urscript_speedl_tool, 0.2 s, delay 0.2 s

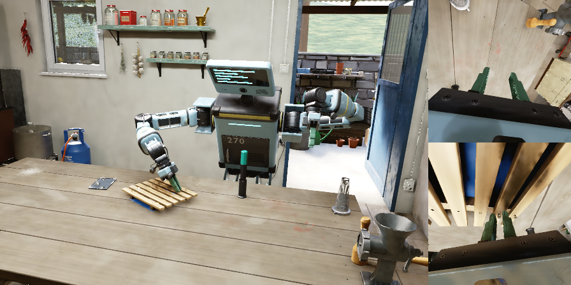R -156 637 1484, 50 86 -12, 24 0 97, 14. L 422 363 1358, -10 91 -41, -22 -42 -88, 44. Base. Camera 691, 1 26 97, 100 -3 0

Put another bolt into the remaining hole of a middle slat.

speedl(in_tool([-0.006, -0.001, -0.034, 0.00, 0.02, 0.00]), a=5) # right
rq_move(222) # right
speedl(in_tool([0.000, 0.000, 0.000, 0.00, 0.00, 0.00]), a=5) # left
rq_move(154) # left
set_base([0.000, 0.000, 0.00])
